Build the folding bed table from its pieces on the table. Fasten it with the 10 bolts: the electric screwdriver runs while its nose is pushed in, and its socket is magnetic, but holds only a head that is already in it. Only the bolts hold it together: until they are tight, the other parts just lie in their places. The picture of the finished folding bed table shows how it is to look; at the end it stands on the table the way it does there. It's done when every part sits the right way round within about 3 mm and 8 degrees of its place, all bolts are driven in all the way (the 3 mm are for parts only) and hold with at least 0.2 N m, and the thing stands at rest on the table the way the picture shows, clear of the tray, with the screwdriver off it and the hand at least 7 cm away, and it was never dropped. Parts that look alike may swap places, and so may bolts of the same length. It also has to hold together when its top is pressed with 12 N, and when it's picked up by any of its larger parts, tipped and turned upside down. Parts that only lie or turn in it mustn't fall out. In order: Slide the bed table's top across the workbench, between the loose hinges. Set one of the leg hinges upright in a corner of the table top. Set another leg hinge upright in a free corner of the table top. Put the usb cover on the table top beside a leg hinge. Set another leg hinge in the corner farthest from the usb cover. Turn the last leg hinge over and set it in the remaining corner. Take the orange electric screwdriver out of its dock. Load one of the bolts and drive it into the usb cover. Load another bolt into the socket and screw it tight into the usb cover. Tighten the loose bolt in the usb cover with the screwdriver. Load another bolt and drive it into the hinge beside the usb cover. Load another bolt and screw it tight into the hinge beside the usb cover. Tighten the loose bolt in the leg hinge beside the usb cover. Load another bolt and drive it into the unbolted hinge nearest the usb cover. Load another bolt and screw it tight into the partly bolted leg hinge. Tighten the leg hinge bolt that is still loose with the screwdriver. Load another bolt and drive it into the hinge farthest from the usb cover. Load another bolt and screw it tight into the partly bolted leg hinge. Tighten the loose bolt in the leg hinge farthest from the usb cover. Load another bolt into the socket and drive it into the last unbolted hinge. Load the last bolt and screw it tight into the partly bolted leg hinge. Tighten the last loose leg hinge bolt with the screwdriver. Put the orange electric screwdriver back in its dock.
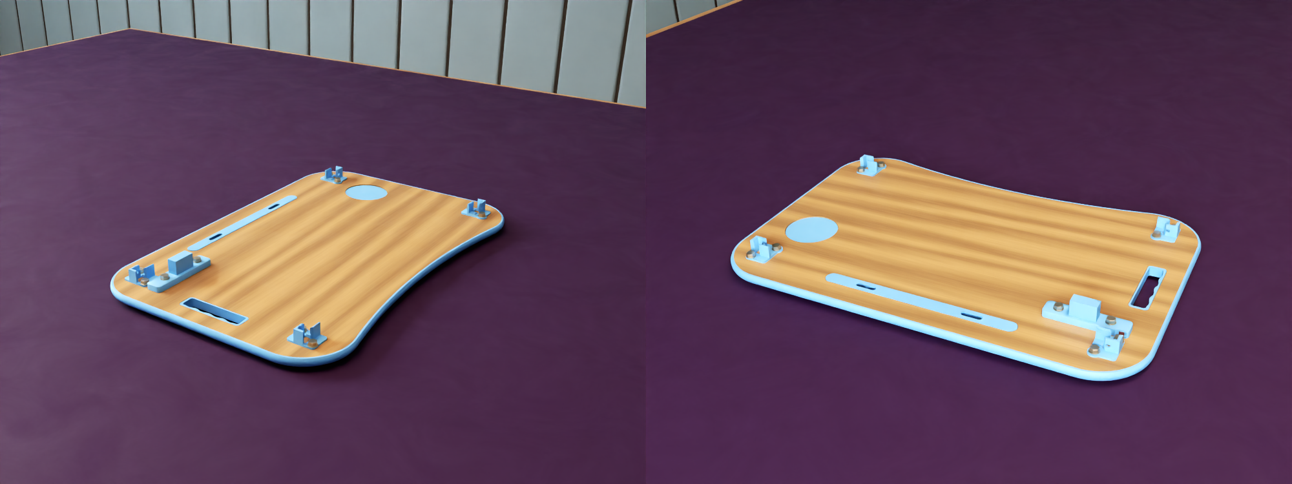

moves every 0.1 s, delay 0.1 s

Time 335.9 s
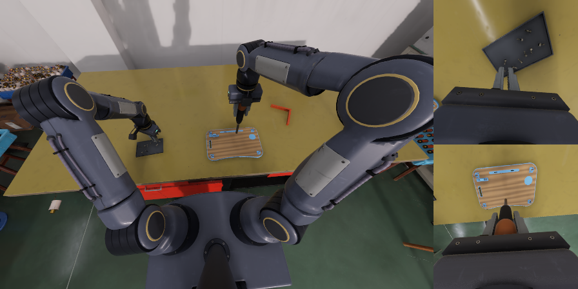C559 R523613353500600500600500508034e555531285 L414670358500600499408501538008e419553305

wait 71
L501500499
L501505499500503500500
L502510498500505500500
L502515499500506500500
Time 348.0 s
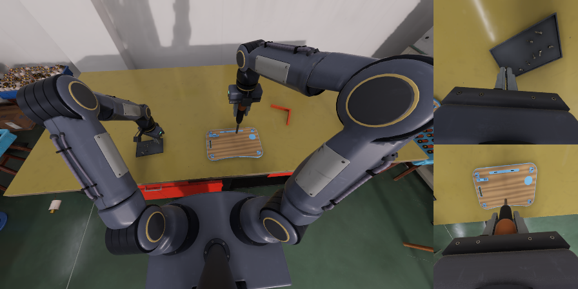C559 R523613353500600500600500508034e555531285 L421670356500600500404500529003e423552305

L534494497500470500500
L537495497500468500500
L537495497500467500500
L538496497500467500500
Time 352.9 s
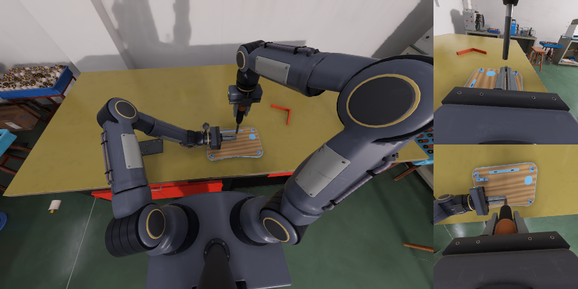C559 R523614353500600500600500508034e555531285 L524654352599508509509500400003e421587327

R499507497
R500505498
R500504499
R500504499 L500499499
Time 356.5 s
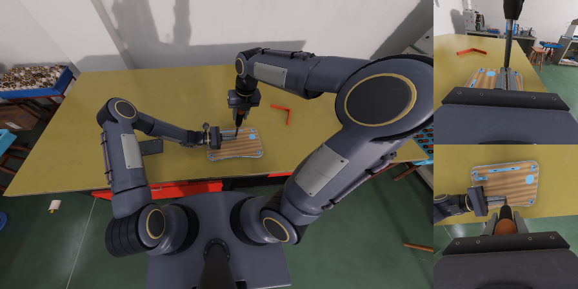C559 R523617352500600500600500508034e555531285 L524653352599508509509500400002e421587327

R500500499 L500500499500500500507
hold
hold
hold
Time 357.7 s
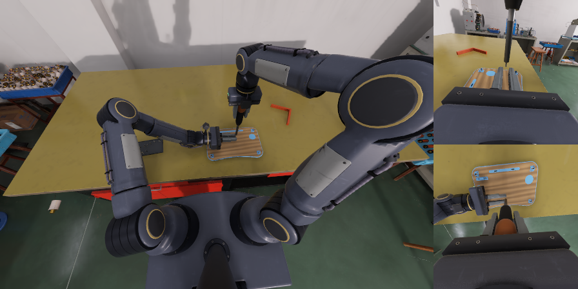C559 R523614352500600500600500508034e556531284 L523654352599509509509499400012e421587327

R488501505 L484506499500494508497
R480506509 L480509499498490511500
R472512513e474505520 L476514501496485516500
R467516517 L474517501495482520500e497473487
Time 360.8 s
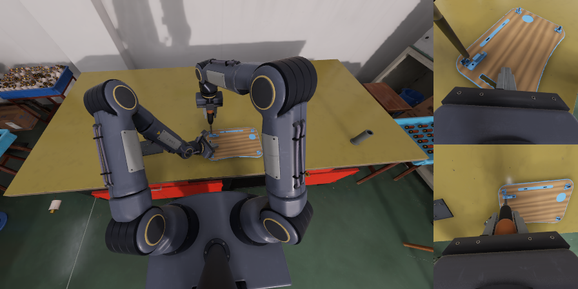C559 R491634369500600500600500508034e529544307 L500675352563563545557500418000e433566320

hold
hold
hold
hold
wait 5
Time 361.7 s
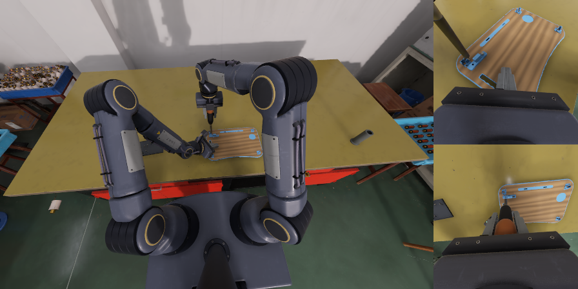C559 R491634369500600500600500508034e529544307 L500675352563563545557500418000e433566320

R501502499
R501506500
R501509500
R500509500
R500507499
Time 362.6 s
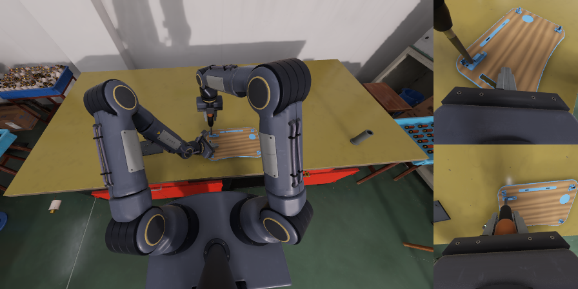C559 R491640369500600500600500508034e528546309 L500675352563563545557500418000e433566320

R501499500
R501499500
hold
hold
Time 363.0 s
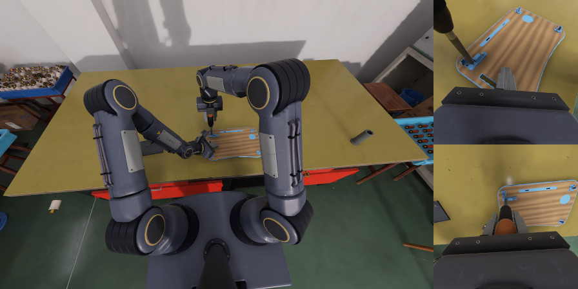C559 R491641369500600500600500508034e528546309 L500675352563563545557500418000e433566320

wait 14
R500499499
R500501499
R500501499
R500501499
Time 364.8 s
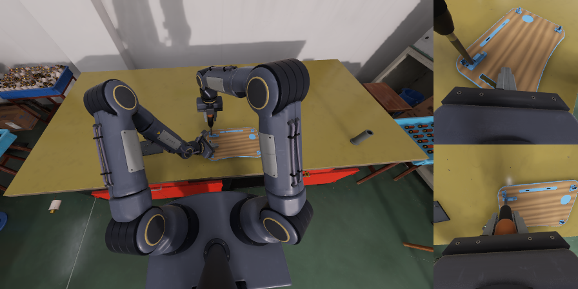C559 R491641369500600500600500508034e528547309 L500675352563563545557500418000e433566320

R501501500
hold
hold
R500500499
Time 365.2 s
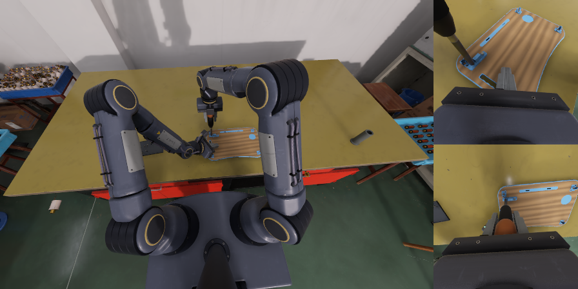C559 R491642370499600500600501508034e528547310 L500675352563563545557500418000e433566320

R499500498
hold
R500500498
R501499498
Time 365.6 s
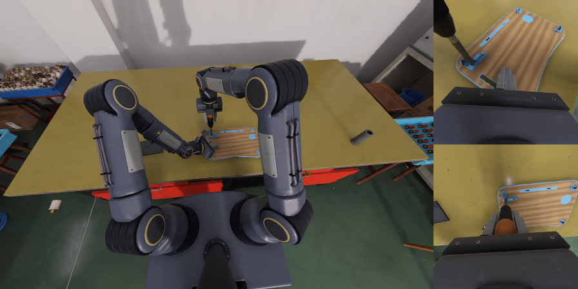C559 R491642369500600500600500508034e527547309 L500675352563563545557500418000e433566320

R502499499
hold
R501500500
R500500500
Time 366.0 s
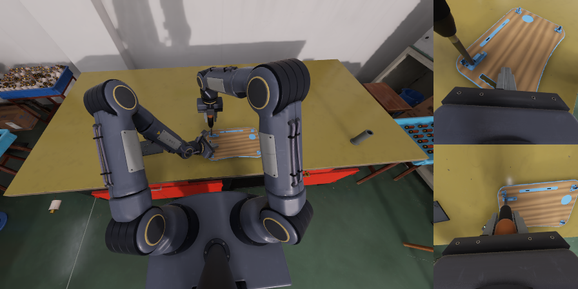C559 R491642369499600500600501508034e528546309 L500675352563563545557500418000e433566320

hold
hold
R500502499
R500504499
R500504499
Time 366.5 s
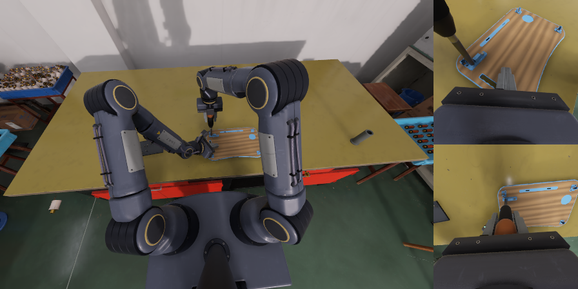C559 R491642369500600500600500508034e527547310 L500675352563564545557500418000e433566320

hold
hold
hold
hold
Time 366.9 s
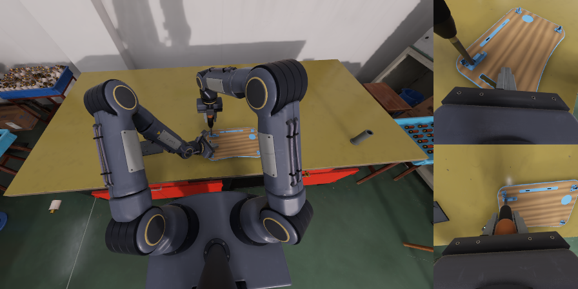C559 R491642369500600500600500508034e527547310 L500675352563563545557500418000e433566320

hold
hold
hold
hold
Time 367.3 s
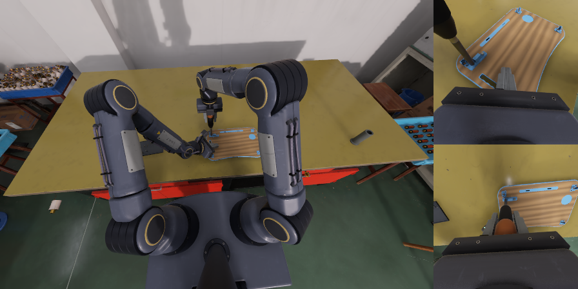C559 R491642369500600500600500508034e527547310 L500675352563563545557500418000e433566320

hold
hold
hold
hold
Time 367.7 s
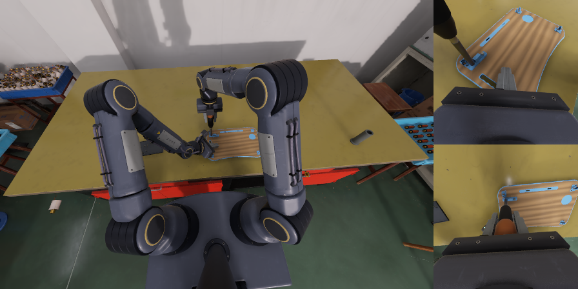C559 R491642369500600500600500508034e527547310 L500675352563563545557500418000e433566320

hold
R501503499
R500504499
R500504499
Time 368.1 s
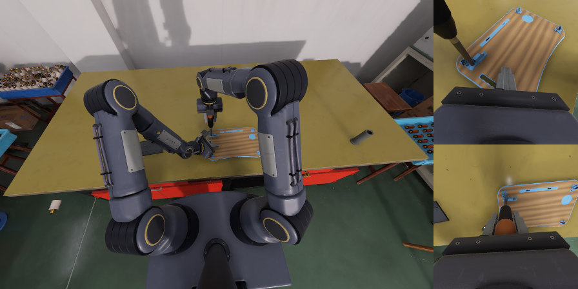C559 R491643369500600500600500508034e527547310 L500675352563564545557500418000e433566320

hold
R501503499
hold
hold
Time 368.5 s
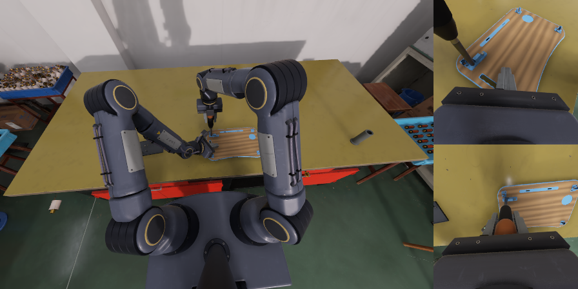C559 R491643369500600500600500508034e527547310 L500675352563563545557500418000e433566320

R500503500
hold
R500503499
hold
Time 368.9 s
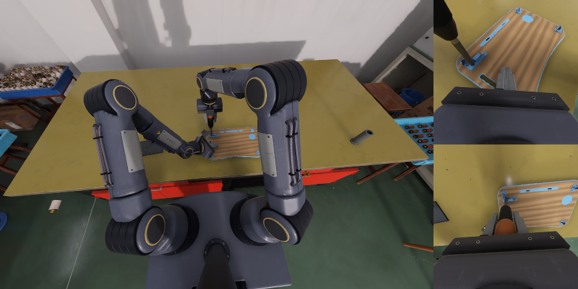C559 R491643370500600500600500508034e527547310 L500675352563563545557500418000e433566320

hold
hold
R501503499
hold
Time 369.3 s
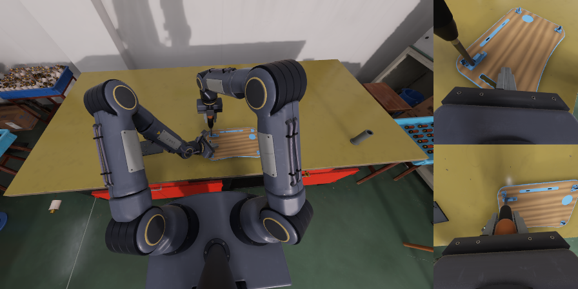C559 R491643369500600500600500508034e527547310 L500675352563564545557500418000e433566320

R500503499
R500503500
hold
hold
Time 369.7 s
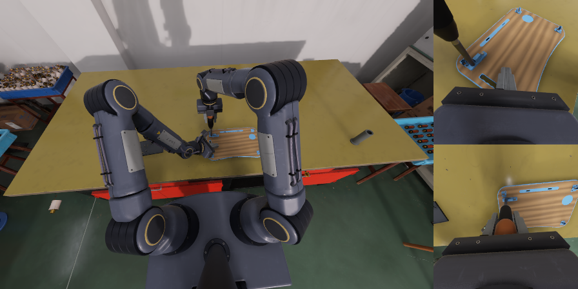C559 R491643370500600500600500508034e527547311 L500675352563564545557500418000e433566320

hold
hold
hold
hold
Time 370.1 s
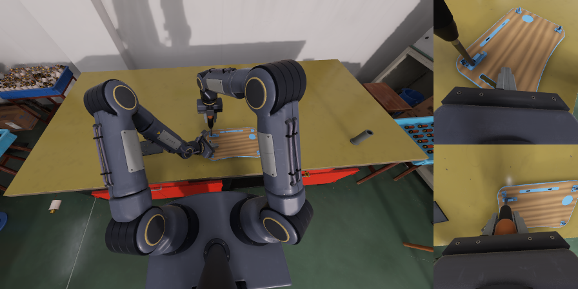C559 R491643370500600500600500508034e527547311 L500675352563564545557500418000e433566320

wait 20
R500500499
R500496499
R500492499
R500489499
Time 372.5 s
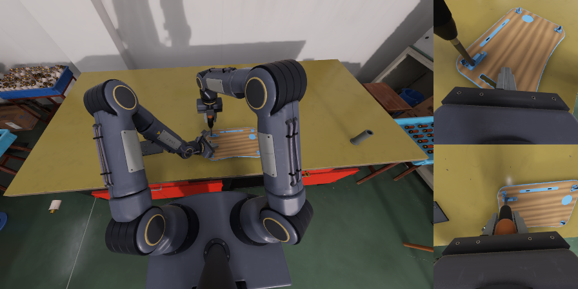C559 R491643369500600500600500508034e527547310 L500675352563563545557500418000e433566320

R500486499
R501489499
R504493500
R509496500
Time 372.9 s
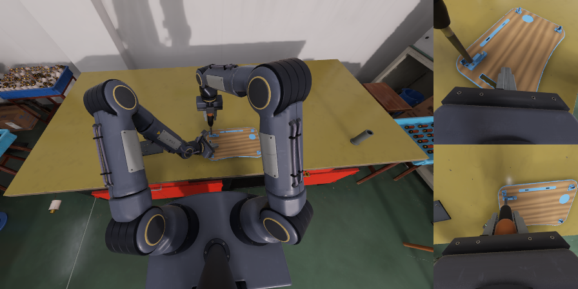C559 R491638369500600500600500508034e529546308 L500675352563564545557500418000e433566320

R514497500
R516496500
R515496500
R512496500
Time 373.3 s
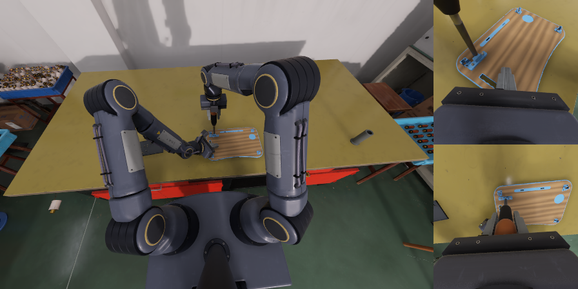C559 R497637370499600500600501508034e532544308 L500675352563564545557500418000e433566320

R508497500
hold
hold
hold
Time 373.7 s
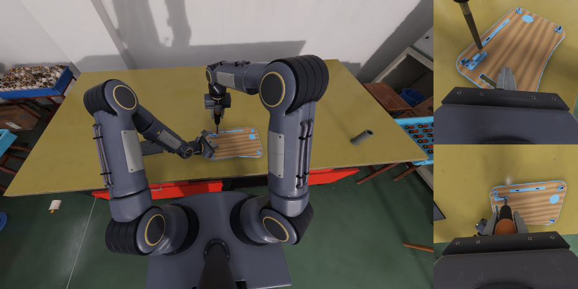C559 R500637370500600500600500508034e533544307 L500675352563564545557500418000e433566320

hold
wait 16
R500501499
R500505499
R500507499
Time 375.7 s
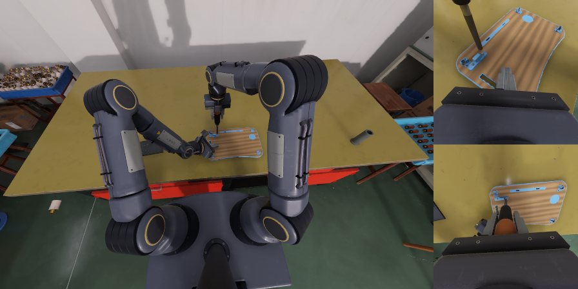C559 R500638370500600500600500508034e533544308 L500675352563564545557500418000e433566320

R500506499
R500505499
R500504500
R500502500
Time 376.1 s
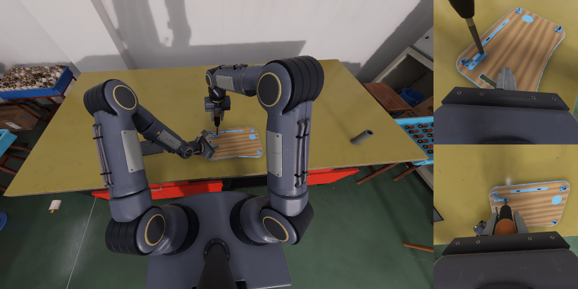C559 R500641370500600500600500508034e533545309 L500675352563564545557500418000e433566320

R500501499
hold
R499500498
R500500498
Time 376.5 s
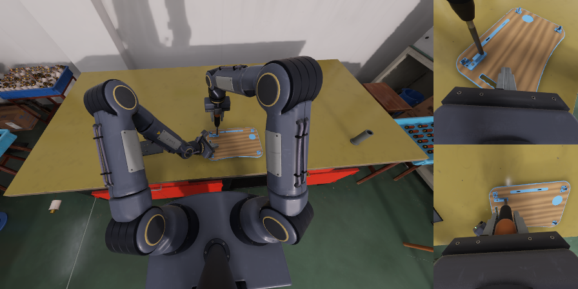C559 R499642370500600500600500508034e532545309 L500675352563564545557500418000e433566320

hold
R502500499
hold
R501500500
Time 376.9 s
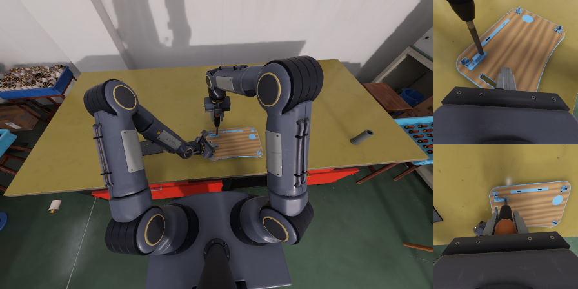C559 R500642370499600500600501508034e533545309 L500675352563563545557500418000e433566320

R500501500
hold
R499500499
hold
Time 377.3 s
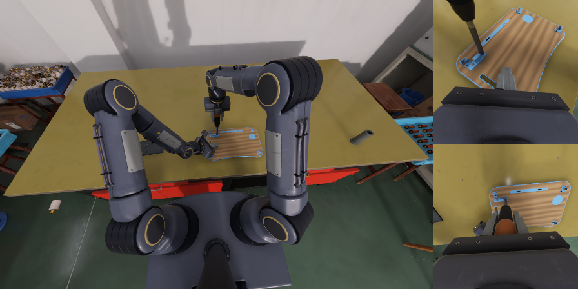C559 R500642370500600500600500508034e532545309 L500675352563563545557500418000e433566320

R500500499
R501501499
R501502499
R501503499
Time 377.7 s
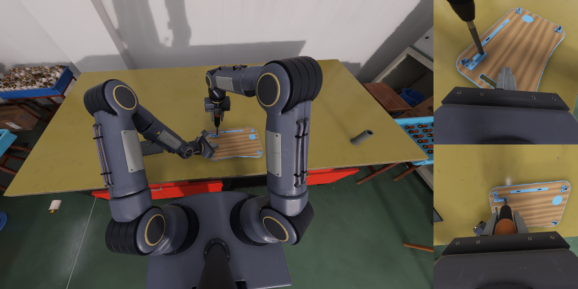C559 R500642370499600500600501508034e532545309 L500675352563563545557500418000e433566320

R500505499
R500505499
hold
hold
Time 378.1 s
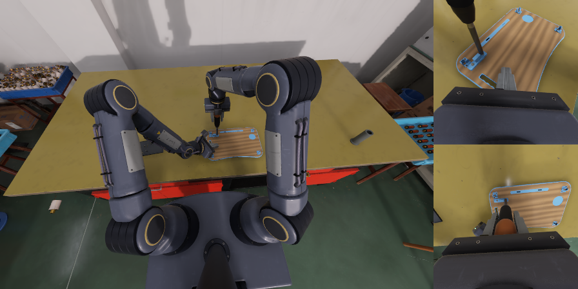C559 R500642370500600501600500508034e532545309 L500675352563564545557500418000e433566320

hold
hold
hold
hold
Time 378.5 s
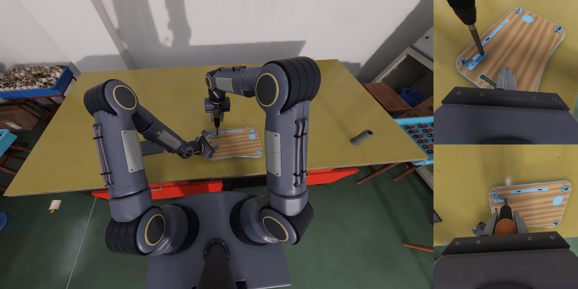C559 R500643370500600500600500508034e532545310 L500675352563563545557500418000e433566320

hold
hold
hold
R500502499
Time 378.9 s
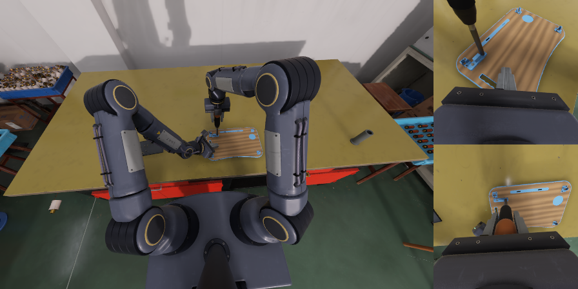C559 R500643370500600500600500508034e532545310 L500675352563563545557500418000e433566320

R500503500
hold
R500503499
hold
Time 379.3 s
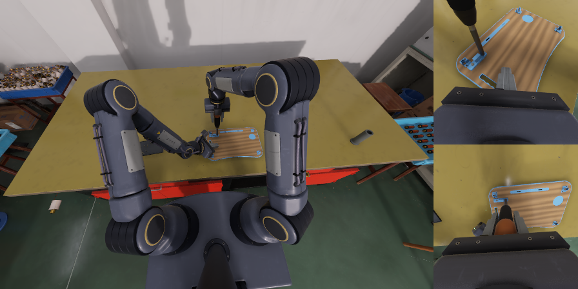C559 R500643370500600500600500508034e532546310 L500675352563564545557500418000e433566320

hold
hold
hold
hold
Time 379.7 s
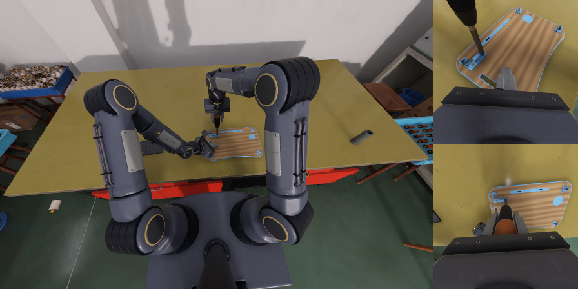C559 R500643370500600500600500508034e532546310 L500675352563564545557500418000e433566320

R501503499
hold
hold
hold
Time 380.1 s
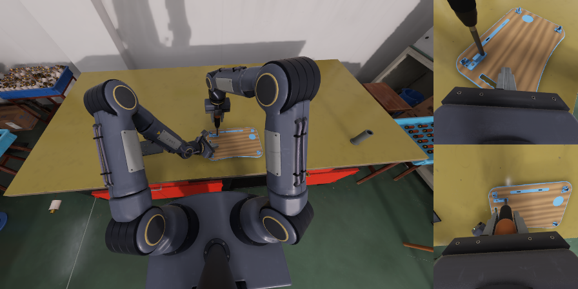C559 R500643370500600500600500510034e532546310 L500675352563564545557500418000e433566320

hold
hold
hold
hold
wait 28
